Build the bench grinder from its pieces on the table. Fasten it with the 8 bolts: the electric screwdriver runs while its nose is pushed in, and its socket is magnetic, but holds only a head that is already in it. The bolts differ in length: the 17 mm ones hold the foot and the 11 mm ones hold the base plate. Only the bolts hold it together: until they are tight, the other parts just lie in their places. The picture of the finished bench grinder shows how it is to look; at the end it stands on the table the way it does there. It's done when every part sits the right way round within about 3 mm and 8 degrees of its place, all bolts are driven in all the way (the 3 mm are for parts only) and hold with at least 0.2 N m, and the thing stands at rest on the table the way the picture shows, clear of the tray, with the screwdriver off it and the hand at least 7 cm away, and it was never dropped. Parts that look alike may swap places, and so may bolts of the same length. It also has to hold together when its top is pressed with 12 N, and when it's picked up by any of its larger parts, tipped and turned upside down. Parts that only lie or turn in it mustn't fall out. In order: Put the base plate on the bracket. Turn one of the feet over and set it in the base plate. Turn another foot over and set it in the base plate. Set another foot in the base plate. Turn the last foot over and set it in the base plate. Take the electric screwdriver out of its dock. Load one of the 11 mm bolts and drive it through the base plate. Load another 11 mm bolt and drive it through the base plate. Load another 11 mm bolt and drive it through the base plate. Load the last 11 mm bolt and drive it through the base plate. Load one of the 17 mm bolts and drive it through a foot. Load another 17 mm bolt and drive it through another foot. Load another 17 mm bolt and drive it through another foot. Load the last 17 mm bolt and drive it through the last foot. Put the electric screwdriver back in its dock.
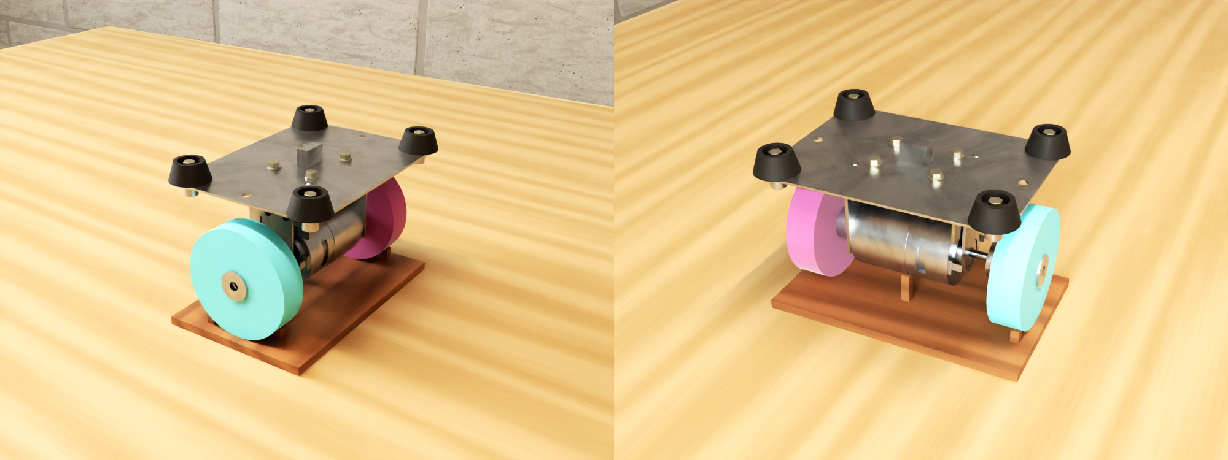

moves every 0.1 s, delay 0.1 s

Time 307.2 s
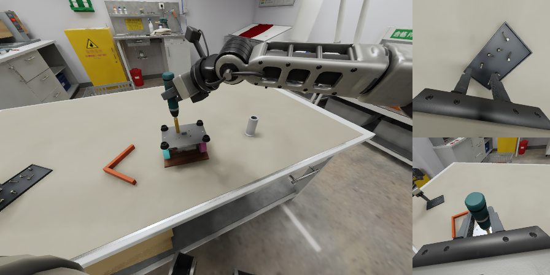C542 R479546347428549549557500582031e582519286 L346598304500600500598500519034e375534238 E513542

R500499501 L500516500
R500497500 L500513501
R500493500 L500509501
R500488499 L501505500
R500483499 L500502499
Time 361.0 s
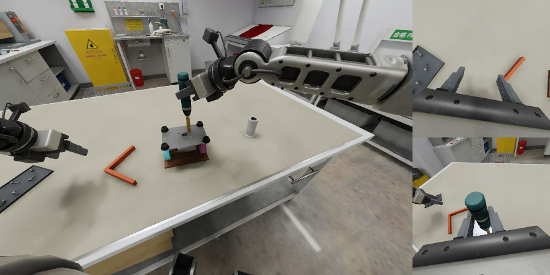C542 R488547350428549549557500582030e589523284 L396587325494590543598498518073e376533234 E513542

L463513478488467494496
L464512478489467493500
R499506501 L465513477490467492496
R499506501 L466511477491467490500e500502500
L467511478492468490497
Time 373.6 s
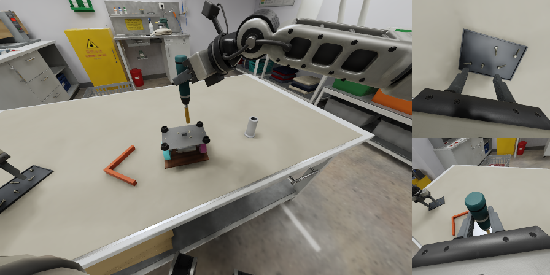C542 R488537349428550549557500582030e587519284 L360598305500600500527500596056e375533236 E513542

L501513501500501500477e500504502
Re500498500 L500515501500501500500
L500513501e500503502
Re501496500 L501509500
L501507499e500505499
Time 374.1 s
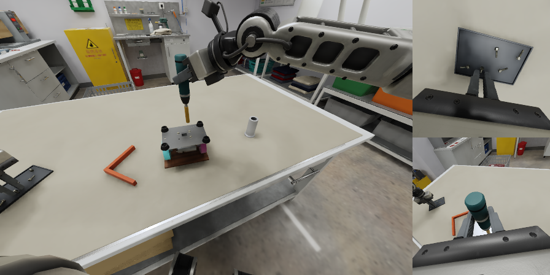C542 R488536349428550549557500582030e587518284 L360604306500600500528500596010e375532238 E513542

L500503500
hold
L499501500500500500497
hold
hold
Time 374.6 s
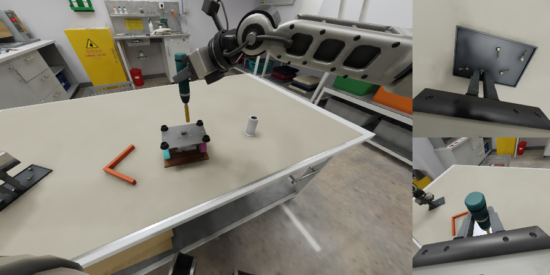C542 R488536349428550549557500582030e587518284 L360605306500600500528500596005e375533238 E513542

hold
L500501500500500500495
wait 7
L500500500
L500498500
L500491499
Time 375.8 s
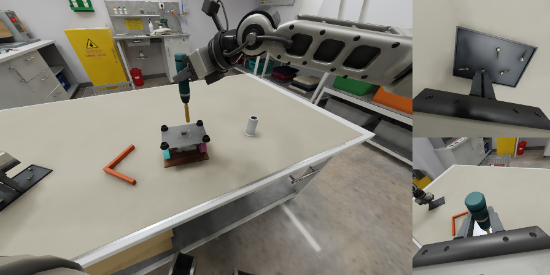C542 R488536349428550549557500582030e587518284 L360605306500600500528500596003e375533237 E513542

L501483499
L501481499
L500483500
L499489500
hold
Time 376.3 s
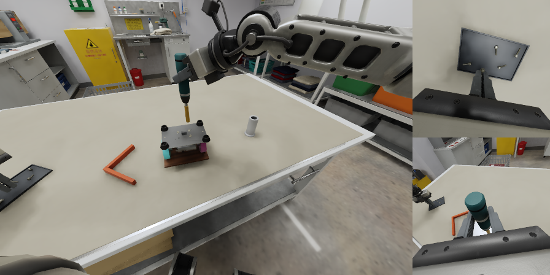C542 R488536349428550549557500582030e587518284 L360598306500600500528500596003e375532236 E513542

L500499500
hold
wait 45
R497498500 L502499502501503501500
R493496500 L506497504501507503500
R484493500 L512494509502513506500
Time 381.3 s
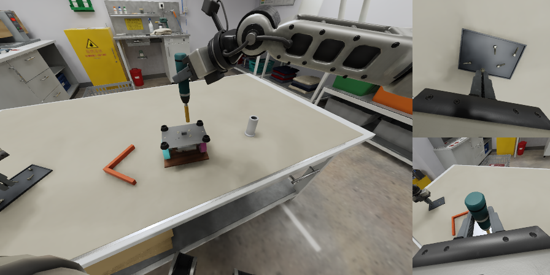C542 R487536349428550549557500582030e587518284 L360597306500600501530499596003e375532236 E513542

R477490501 L518491514504520508500e500501499
R469487502 L523488518506526509500
R464484503 L527486519507530510500
R464485503 L530486520509532511500
R469486503 L532487522510533510500e501503495
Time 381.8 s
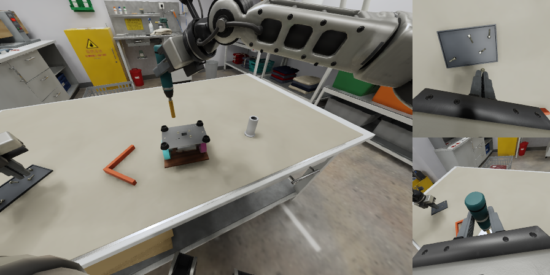C542 R474531351428550549557500582030e574514287 L371592313487598512564499577003e376532235 E513542

R479490502 L533488522511533508500
R487494501 L534488523512532506500
R493496500 L534487524513532505500
R498499500 L535488524514533503500
L535489523514533501500e500507497
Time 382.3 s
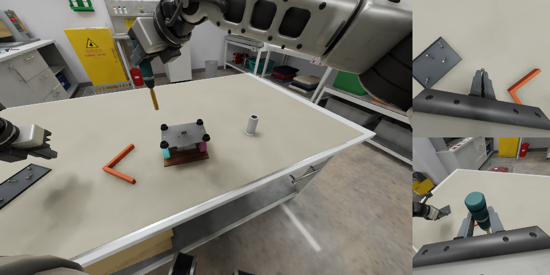C542 R463525352428550549557500582030e563512288 L387584324488592538595499532003e376531233 E513542

L536488522514532500500
L537489522514532498500
L537490521514533497500
L537490520514533495500e498510512
L538490519513533494500
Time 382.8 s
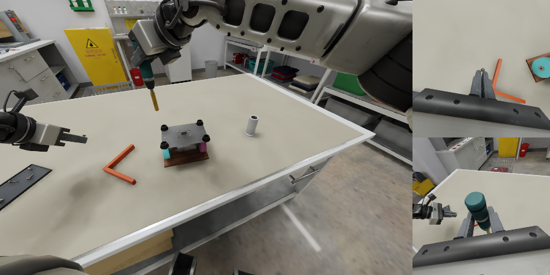C542 R463526352428550549557500582030e563512288 L409578336522577560594499466003e376535234 E513542

L538491517512533492500
L538491516511533491500
L538491515510533490500
L539492514508533489500
L539492512507532487500
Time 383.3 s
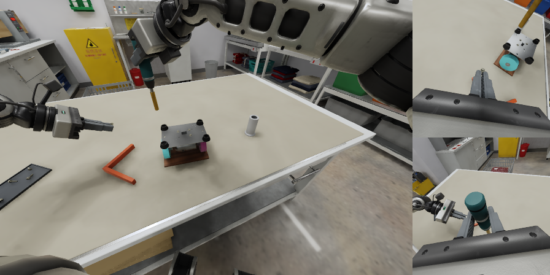C542 R463525352429550549557500582030e563512288 L429573345567558546558499418003e375539249 E513542

L537492512506532487500
L535493512504532486500e519481567
L534495513503532486500
L532496510502528488500
L530496506501523490500e533499551
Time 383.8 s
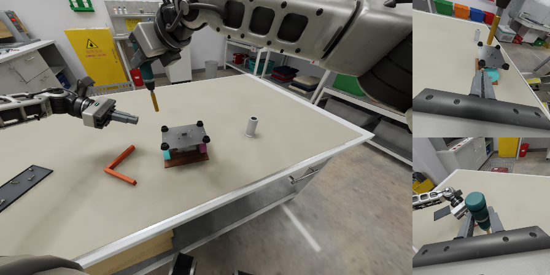C542 R463527352428550549557500582030e563512289 L449571351594535501501499400003e384534282 E513542

L527495501500515493500
R500499499 L525498498500509496500
L521499497500504498500
L517498497
L510498498
